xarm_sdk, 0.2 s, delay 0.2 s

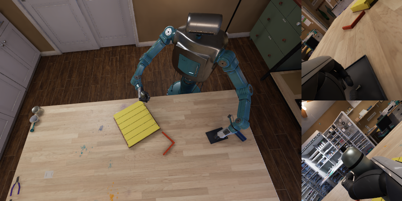R 620 -31 243, -21 98 -5, 98 20 -5, 0, tips 35 64 103, 20 38 68, 5 37 67. L 469 511 7, 5 -1 -100, -93 37 -5, 3, tips 18 -34 106, 18 -60 107, 7 -44 75. Base. Camera 955 301 1157, -32 -32 -89, -62 78 -6
right.set_servo_cartesian([620.2, -31.3, 243.0, -137.4, -86.0, 59.3])
right.set_gripper_position(0)
right.move_thumb(34.6, 63.8, 102.6)
right.move_index(19.9, 37.7, 67.8)
right.move_middle(5.5, 37.3, 67.1)
left.set_servo_cartesian([468.6, 510.8, 7.1, -177.0, 0.4, -111.7])
left.set_gripper_position(27)
left.move_thumb(17.8, -33.9, 106.4)
left.move_index(18.2, -60.1, 107.4)
left.move_middle(6.6, -43.7, 74.6)
base.move(0.0, 0.0, 0.0)

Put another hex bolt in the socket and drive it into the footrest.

right.set_servo_cartesian([620.1, -31.3, 243.5, -141.4, -85.7, 63.2])
right.move_thumb(33.9, 65.3, 101.7)
right.move_index(21.0, 44.8, 56.9)
right.move_middle(5.4, 46.5, 56.9)
left.set_servo_cartesian([467.2, 511.0, -1.8, -176.9, 0.4, -111.7])
left.set_gripper_position(25)
left.move_thumb(17.9, -34.0, 106.4)
left.move_index(18.2, -59.5, 107.2)
left.move_middle(6.6, -43.7, 74.8)
